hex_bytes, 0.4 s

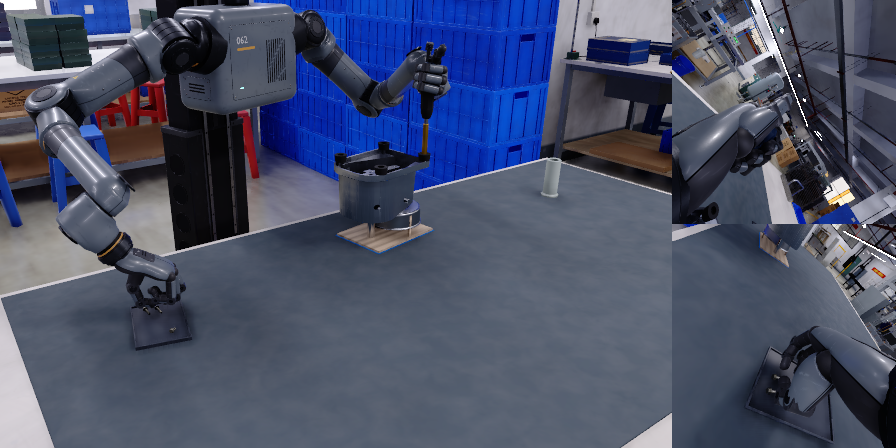R -336 599 1021, 0 100 0, 97 0 24, 1, tips 17 34 107, 25 59 109, 6 44 75, -13 40 67. L 158 210 1357, -77 -25 -59, -62 5 79, 0, tips 68 -95 79, 24 -33 67, 6 -30 61, -12 -29 55. Base. Camera 613, 0 39 92, 100 0 0

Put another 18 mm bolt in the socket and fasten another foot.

8017FC89580380281CFC2800800800800800800800800800800800800800800800800800800FFF800800800800800800800800800800800800800800800
